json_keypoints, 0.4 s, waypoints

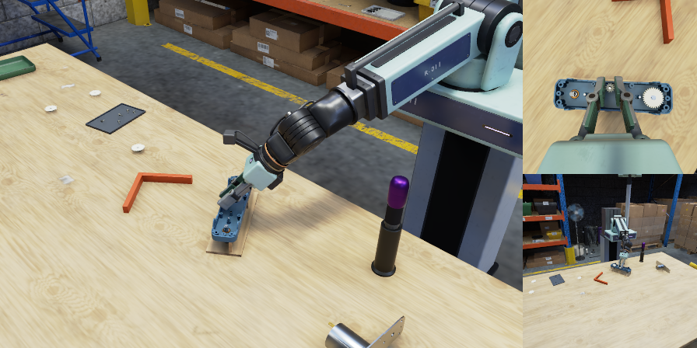R 585 -230 67, 41 -52 -75, -78 -62 -1, 15. Base. Camera 1169 420 753, -59 -56 -58, -69 73 0
{"arm": {"points": [535.6, -168.4, 156.5, 598.9, -219.5, 66.6, 571.7, -241.1, 66.5]}, "base": [0.0, 0.0, 0.000]}

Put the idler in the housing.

{"arm": {"points": [536.2, -167.6, 153.3, 597.0, -220.9, 63.4, 574.0, -239.1, 63.5]}}
